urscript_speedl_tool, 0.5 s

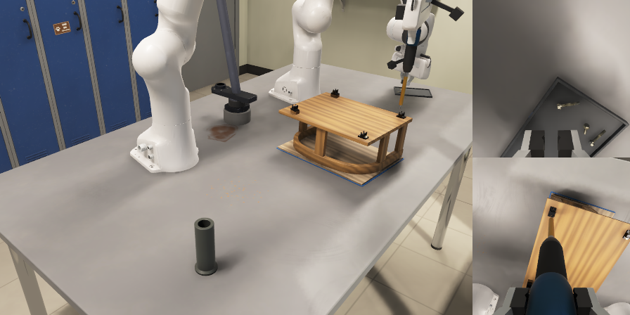R 478 257 1158, 2 100 -1, -50 0 -87, 34. L 710 564 1712, -13 99 -9, -32 4 95, 10. Camera 620, 0 47 88, 100 0 0

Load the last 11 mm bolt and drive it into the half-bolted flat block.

speedl(in_tool([0.000, 0.000, 0.000, 0.00, 0.00, 0.00]), a=5) # right
rq_move(254) # right
speedl(in_tool([-0.057, 0.063, 0.009, -0.07, -0.24, 0.05]), a=5) # left
rq_move(222) # left
